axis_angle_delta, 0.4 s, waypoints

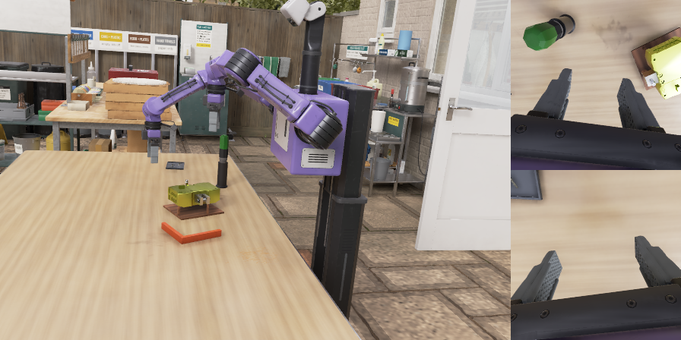R 574 -416 830, 0 0 -100, -17 99 0, 94. L 345 -168 1015, 0 0 -100, 23 97 0, 60. Base. Camera 513 1580 1320, -18 -95 -25, -98 17 7

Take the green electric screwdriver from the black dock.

right position: -3.3 -4.3 0.0; rotation: -0.05 0.03 -1.00 4.2; gripper: 9.4
left position: -1.4 -2.6 0.0; rotation: 0.07 0.05 -1.00 4.8
base: 0.0 0.0 -6.8
